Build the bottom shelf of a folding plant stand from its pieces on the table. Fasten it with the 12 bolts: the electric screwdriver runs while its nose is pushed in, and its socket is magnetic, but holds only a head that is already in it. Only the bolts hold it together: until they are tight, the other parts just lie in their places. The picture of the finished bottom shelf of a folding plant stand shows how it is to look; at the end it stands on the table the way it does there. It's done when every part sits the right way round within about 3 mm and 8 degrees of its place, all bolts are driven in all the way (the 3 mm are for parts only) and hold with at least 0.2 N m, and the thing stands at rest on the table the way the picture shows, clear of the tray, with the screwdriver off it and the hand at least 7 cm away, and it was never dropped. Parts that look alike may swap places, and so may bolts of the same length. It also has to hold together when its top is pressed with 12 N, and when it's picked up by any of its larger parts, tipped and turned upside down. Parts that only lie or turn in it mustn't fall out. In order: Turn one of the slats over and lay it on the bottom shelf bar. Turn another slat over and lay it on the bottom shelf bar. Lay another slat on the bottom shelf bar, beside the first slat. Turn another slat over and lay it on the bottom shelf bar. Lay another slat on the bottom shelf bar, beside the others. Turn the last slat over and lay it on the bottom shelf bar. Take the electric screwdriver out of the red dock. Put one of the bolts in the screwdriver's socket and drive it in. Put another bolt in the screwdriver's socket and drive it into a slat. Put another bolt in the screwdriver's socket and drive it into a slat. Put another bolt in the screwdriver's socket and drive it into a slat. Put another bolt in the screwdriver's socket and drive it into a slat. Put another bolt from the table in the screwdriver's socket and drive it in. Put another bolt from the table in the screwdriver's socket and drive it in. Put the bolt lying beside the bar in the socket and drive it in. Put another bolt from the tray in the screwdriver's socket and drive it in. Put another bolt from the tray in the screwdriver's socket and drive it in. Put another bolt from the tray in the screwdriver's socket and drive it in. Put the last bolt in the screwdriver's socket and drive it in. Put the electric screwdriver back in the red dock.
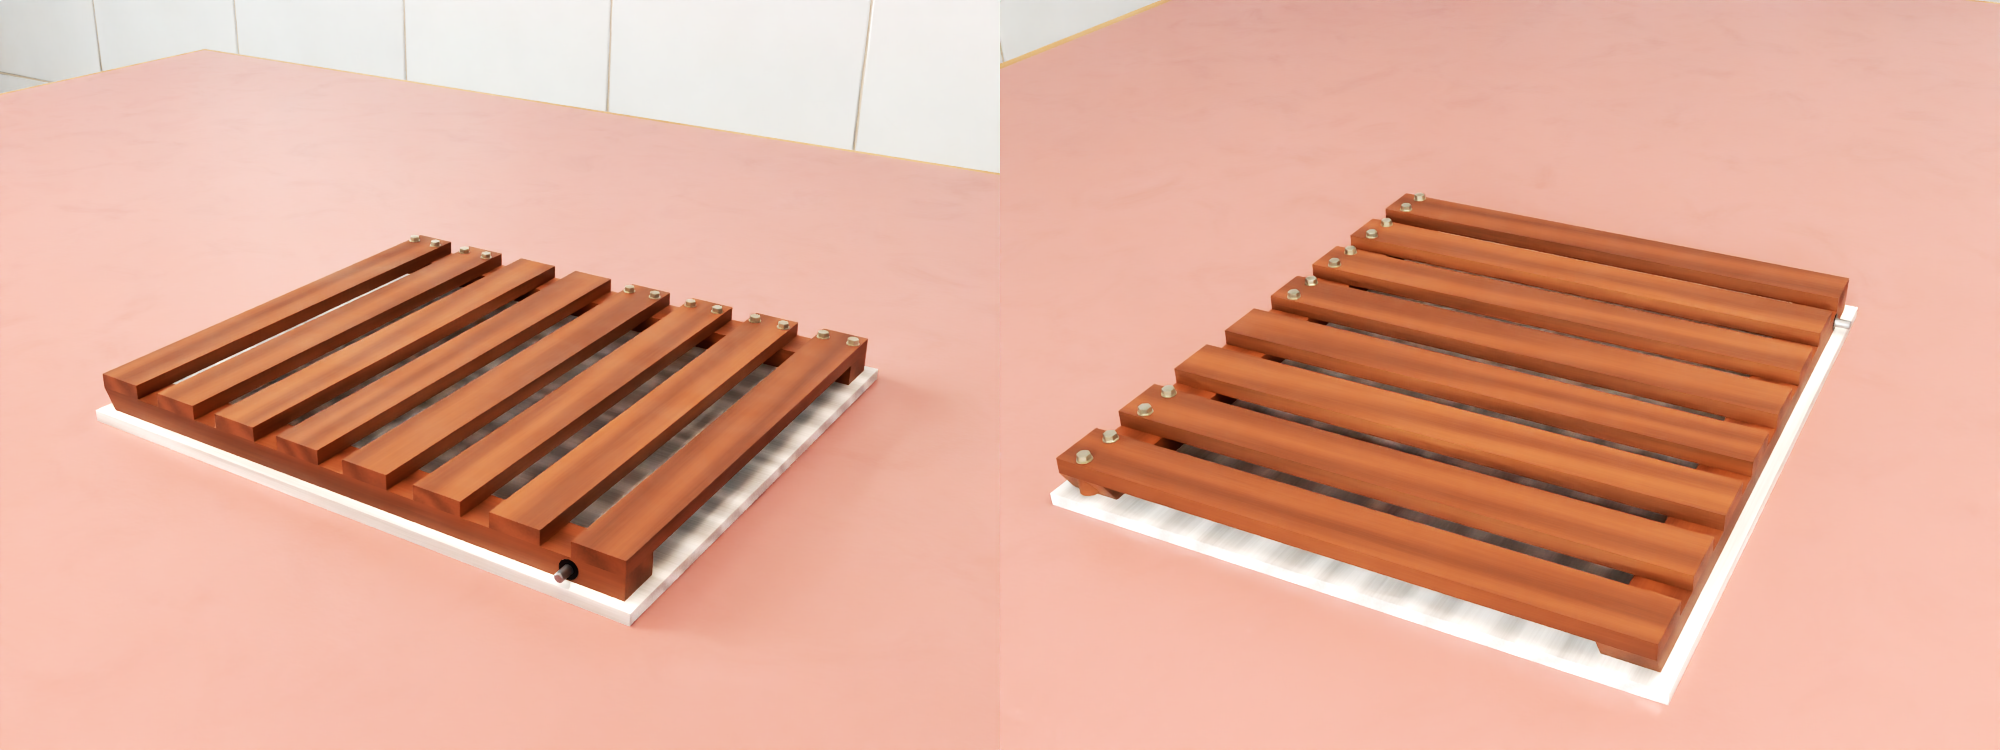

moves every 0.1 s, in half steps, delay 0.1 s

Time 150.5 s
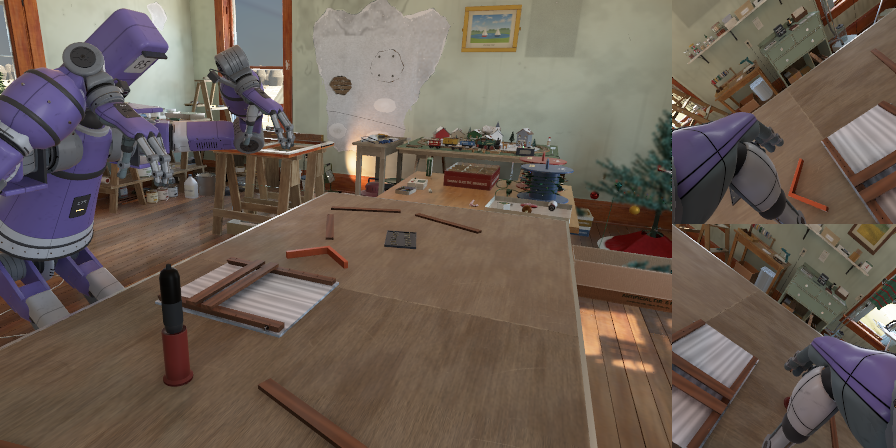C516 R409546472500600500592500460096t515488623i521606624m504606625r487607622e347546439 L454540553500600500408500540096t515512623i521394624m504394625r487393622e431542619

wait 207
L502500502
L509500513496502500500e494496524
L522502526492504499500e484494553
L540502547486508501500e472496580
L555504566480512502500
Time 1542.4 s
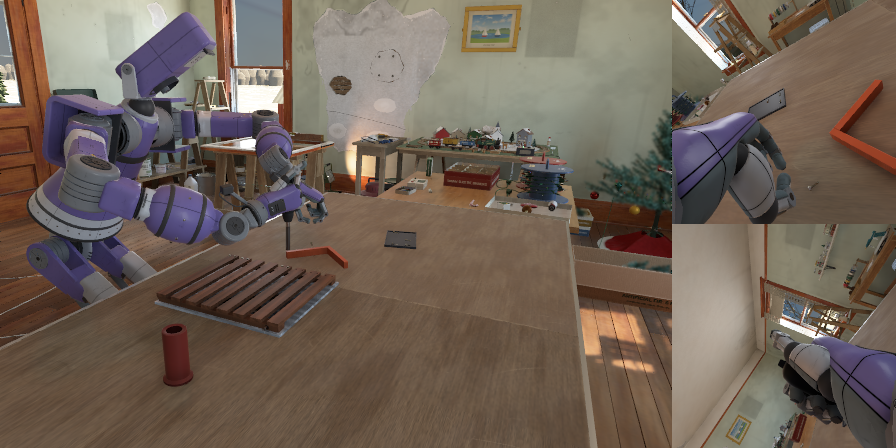C516 R472558538510467594598489486000t567595579i521534577m505529563r489528559e379552477 L482606591503600500401503488000t517464606i519442608m506456574r490460566e438539660

L498540500500480500500
L498542500
L498530500
L500514500
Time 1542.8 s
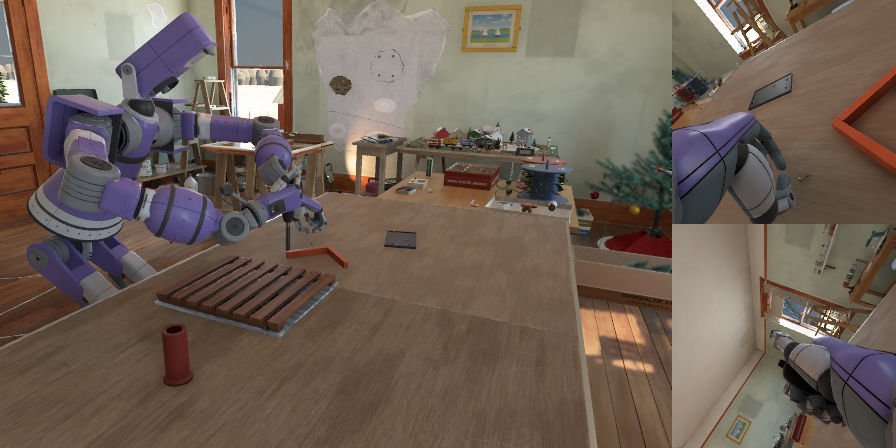C516 R472558538510467594598489486000t567595579i521534577m505529563r489528559e379552477 L482614591503600500403503476000t517464606i519442608m506456574r490460566e438544656

hold
hold
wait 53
L500504496e503496492
L501512490502502500500
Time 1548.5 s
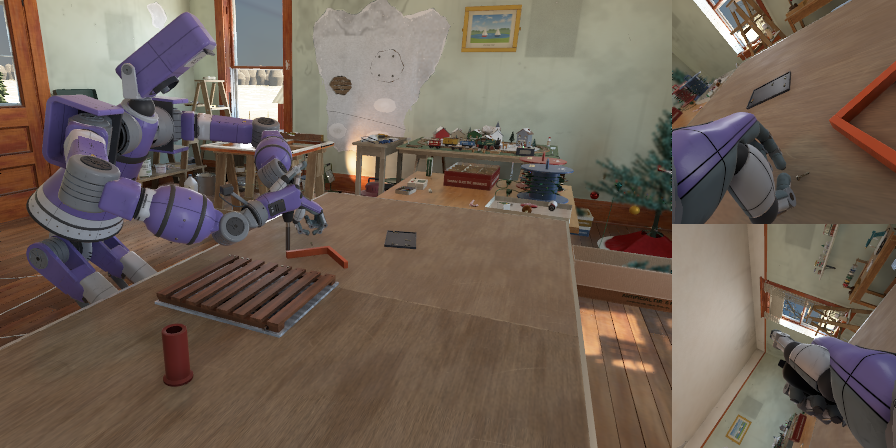C516 R472558538510467594598489486000t567595579i521534577m505529563r489528559e379552477 L482615591503600500403503476000t517464606i519442608m506456574r490460566e438545656

L503520484
L507522483500502498500
L505522484500502498500
L503518492
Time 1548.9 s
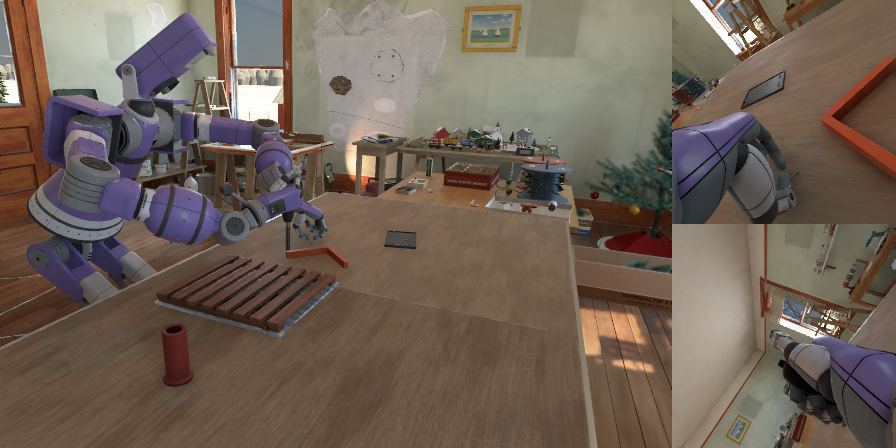C516 R472558538510467594598489486000t567595579i521534577m505529563r489528559e379552477 L482618589503600501403503477000t517464606i519442608m506456574r490460566e439547652

L500514498
L500512500
L500508500
hold
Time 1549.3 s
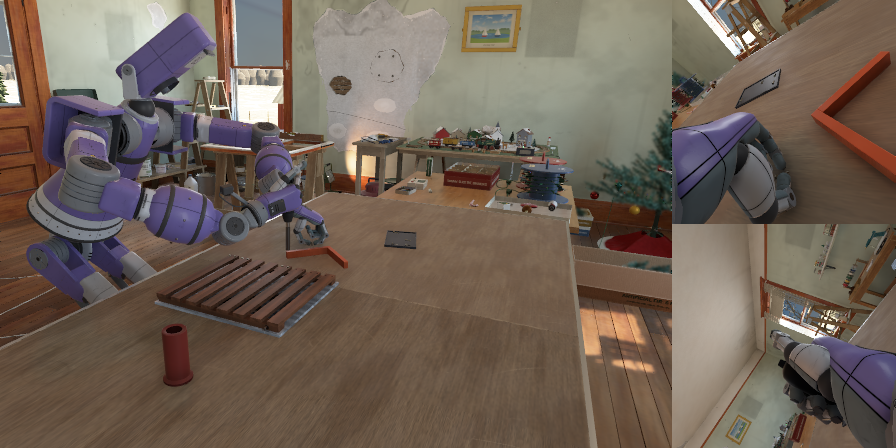C516 R472558538510467594598489486000t567595579i521534577m505529563r489528559e379552477 L483622587503600501402504478000t517464606i519442608m506456574r490460566e439549651

hold
hold
Li499500500
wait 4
Li499500501
L500500500
L500498500t500496501i500504501
Lt500496500i500505500
Lt500496500i501505500
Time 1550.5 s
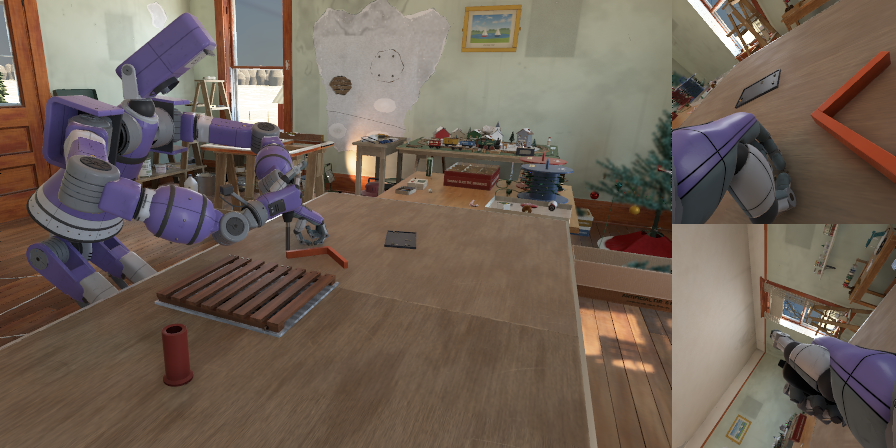C516 R472558538510467594598489486000t567595579i521534577m505529563r489528559e379552477 L483622587504600501402504478000t517463606i518443608m506457574r490460566e439549651

Lt500496499i501505499
Lt500497500
Lt500500499i500502499
Lt501498497i501504497m500500498r500500498
